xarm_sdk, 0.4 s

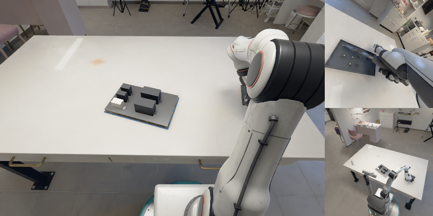R 509 -245 0, -7 11 -99, -58 -81 -4, 0, tips 93 135 113, 30 51 106, 8 47 84, -16 49 85, -40 55 70. Base. Head 0 50. Camera 18 156 592, 64 0 -77, 0 -100 0
arm.set_servo_cartesian([509.5, -244.6, -0.1, -177.5, 6.9, -35.4])
arm.set_gripper_position(0)
arm.move_thumb(92.7, 135.4, 112.6)
arm.move_index(30.2, 51.2, 106.1)
arm.move_middle(7.6, 46.8, 84.0)
arm.move_ring(-16.0, 49.3, 85.3)
arm.move_little(-40.2, 54.8, 69.7)
base.move(0.0, 0.0, 0.0)
head.move(0.0, 50.1)

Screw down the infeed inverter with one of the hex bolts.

arm.set_servo_cartesian([510.3, -240.7, 9.2, -177.2, 6.8, -35.9])
arm.move_thumb(91.1, 135.6, 113.5)
arm.move_index(30.7, 51.6, 101.6)
arm.move_middle(7.8, 48.6, 81.4)
arm.move_ring(-16.5, 51.9, 82.4)
arm.move_little(-40.2, 54.6, 69.6)
